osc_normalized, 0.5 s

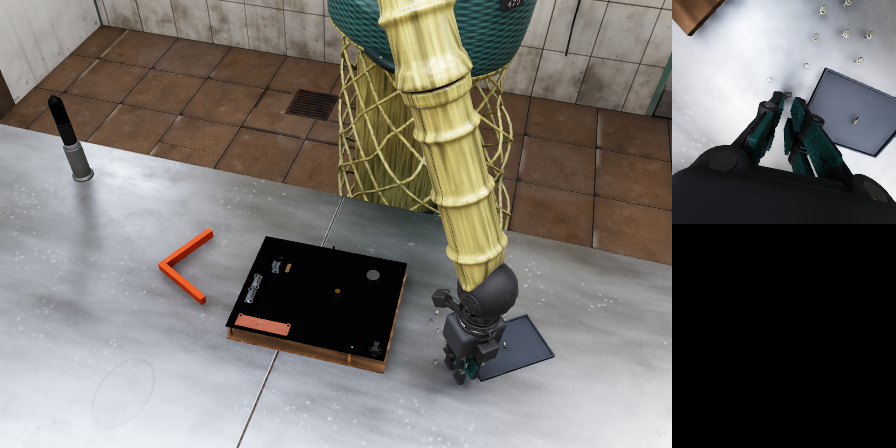R 686 -426 791, -5 1 -100, 9 100 1, 13. Base. Camera 1094 -893 1762, -60 33 -73, 48 88 0

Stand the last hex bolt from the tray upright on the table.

[0.001, 0.034, 0.107, 0.006, -0.110, 0.221, 0.70, 0.000, 0.000, 0.000]
